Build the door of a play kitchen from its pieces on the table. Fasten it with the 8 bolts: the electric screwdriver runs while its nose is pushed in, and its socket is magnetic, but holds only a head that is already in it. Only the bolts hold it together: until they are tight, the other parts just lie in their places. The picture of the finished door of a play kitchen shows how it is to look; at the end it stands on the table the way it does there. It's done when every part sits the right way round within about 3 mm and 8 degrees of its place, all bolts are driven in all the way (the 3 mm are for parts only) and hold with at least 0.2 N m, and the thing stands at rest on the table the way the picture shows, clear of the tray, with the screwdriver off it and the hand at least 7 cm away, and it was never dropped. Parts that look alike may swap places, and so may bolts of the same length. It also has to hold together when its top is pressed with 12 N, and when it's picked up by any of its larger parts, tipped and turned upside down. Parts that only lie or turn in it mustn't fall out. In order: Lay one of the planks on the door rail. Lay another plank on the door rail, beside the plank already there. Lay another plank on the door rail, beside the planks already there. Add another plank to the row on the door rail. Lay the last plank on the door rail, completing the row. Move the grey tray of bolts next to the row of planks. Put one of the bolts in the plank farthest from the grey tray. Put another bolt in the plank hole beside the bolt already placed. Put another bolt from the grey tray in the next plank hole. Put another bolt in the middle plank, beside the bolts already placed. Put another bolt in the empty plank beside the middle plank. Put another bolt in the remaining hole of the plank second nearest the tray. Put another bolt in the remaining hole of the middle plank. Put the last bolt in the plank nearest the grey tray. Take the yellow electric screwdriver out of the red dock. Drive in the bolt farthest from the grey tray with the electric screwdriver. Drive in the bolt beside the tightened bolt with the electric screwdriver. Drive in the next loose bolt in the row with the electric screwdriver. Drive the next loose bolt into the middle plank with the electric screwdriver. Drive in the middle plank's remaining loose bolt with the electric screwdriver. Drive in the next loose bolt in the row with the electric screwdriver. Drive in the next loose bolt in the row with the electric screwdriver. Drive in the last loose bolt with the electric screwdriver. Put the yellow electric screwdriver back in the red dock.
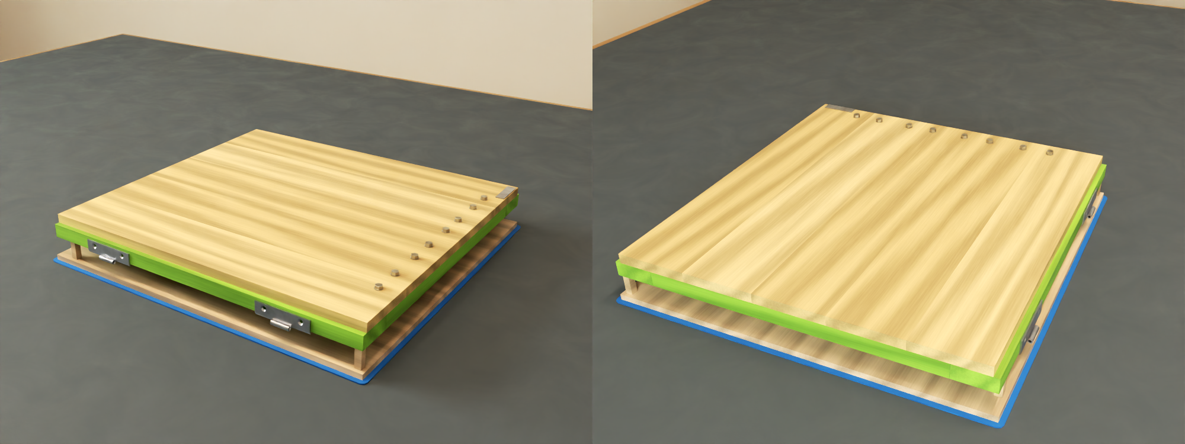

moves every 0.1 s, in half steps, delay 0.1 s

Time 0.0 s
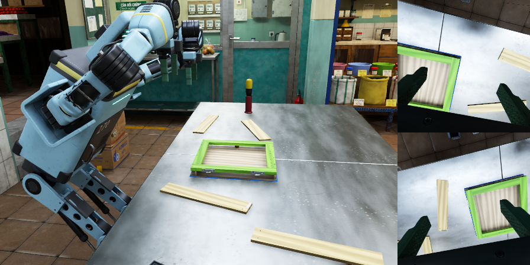C519 R476546527500600500519500598110e446527466 L492564600500600499518501598110e482544668

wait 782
R500498500 L500498500
R498488501 L500488500
R498472501e494472502 L498472501e496472501
R497456500e490454500 L497456500e491454502
R497448500500500497500e492444499 L497448500499500498500e491446502
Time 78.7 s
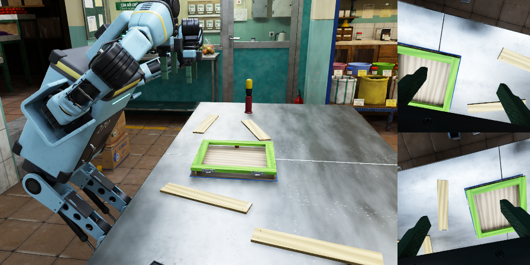C519 R475543527500600500519500598110e445525466 L492561600500600499518501598110e481542668

R500452500e496448501 L500452500e493450500
R503458500e498454501 L503458500e496456501
R504474499500500503500e500468500 L503472500
L502492499501500502500
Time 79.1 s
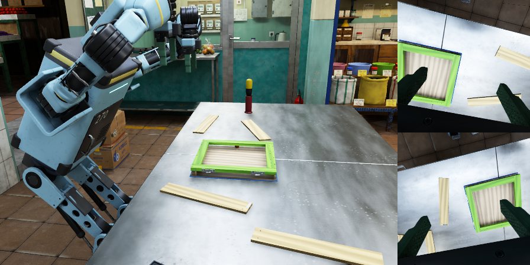C519 R475532527501600500519499598110e443514467 L492550600500600499518501598110e480531668

hold
hold
hold
hold
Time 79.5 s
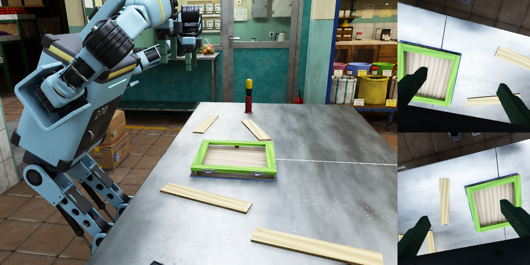C519 R476531527500600500519500598110e443512467 L492549600500600499518501598110e479529668

hold
hold
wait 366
B500498502
B499494508
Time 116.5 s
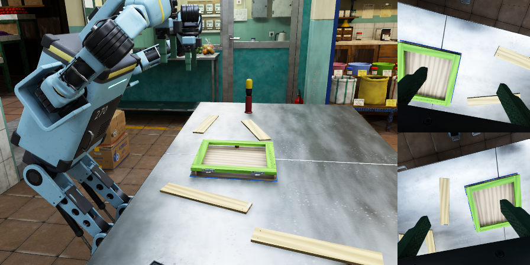C519 R475531527500600500519500598110e443512467 L492549600500600499518501598110e479529668

B497489515
B496484521
B495479527
B494475533
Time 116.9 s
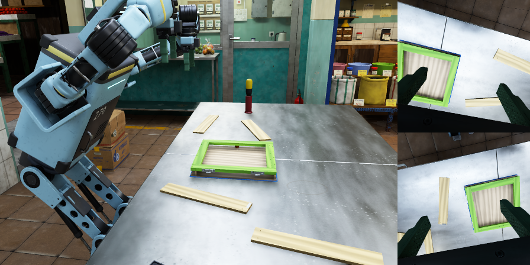C519 R476531527500600500515500599110e446512465 L489549601500600499514501599110e474529668

B493472539
B493469543
R500500500 B492466546
B492464547
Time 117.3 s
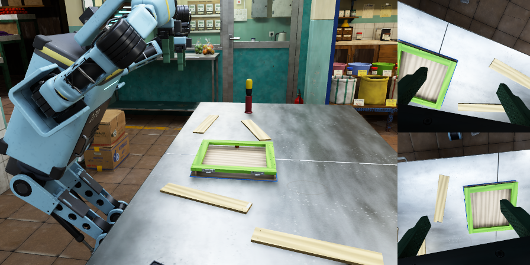C519 R475531527500600500503500600110e453512462 L480549602500600499503501600110e458529666

B492463549
B492463549
L501500502 B492464548
B493466546
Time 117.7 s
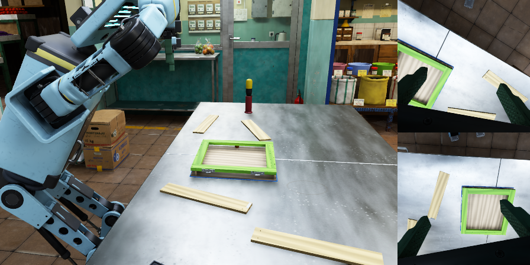C519 R475531527500600500488500599110e463512459 L469549601500600499488501599110e437529662

B493468543
B493470539
B494474535
B495478530
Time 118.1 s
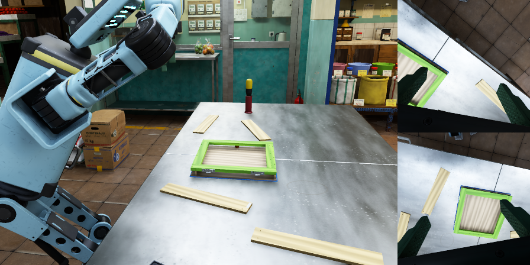C519 R476531526500600500475500597110e472512458 L460549599500600499475501597110e419529655

B496482524
B497487517
B498493510
B500497504
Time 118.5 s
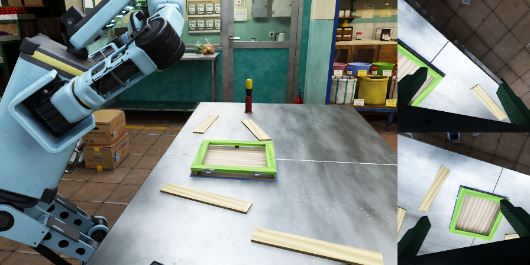C519 R476531526500600500468500595110e478512458 L454549597500600499467501595110e410529650

B508495501
B521488500
B534481500
B543475500
